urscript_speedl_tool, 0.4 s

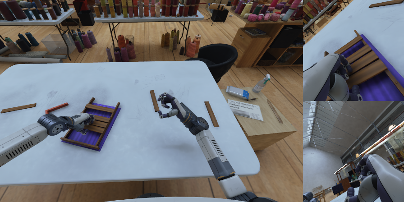R 25 459 363, -100 0 -5, -4 -64 77, 26, tips 16 19 106, 17 75 107, 6 44 74, -10 40 66, -21 39 60. L -348 647 358, 9 100 -2, -24 0 -97, 21, tips 17 -21 106, 17 -72 108, 6 -43 74, -10 -40 66, -21 -39 60. Base. Head -3 49. Camera 684, 0 76 65, 100 0 0

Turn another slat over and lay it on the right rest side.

speedl(in_tool([0.000, 0.000, 0.000, 0.00, 0.00, 0.00]), a=5) # right
rq_move(187) # right
set_thumb([0.000, 0.000, 0.000]) # right
set_index([0.000, 0.000, 0.000]) # right
set_middle([0.000, 0.000, 0.000]) # right
set_ring([0.000, 0.000, 0.000]) # right
set_little([0.000, 0.000, 0.000]) # right
speedl(in_tool([-0.020, 0.024, -0.028, -0.12, -0.15, -0.03]), a=5) # left
rq_move(173) # left
set_thumb([-0.004, 0.021, 0.013]) # left
set_index([-0.003, -0.021, 0.011]) # left
set_middle([0.000, 0.000, 0.000]) # left
set_ring([0.000, 0.000, 0.000]) # left
set_little([0.000, 0.000, 0.000]) # left
set_base([0.000, 0.000, 0.000])
set_head([0.00, 0.00])
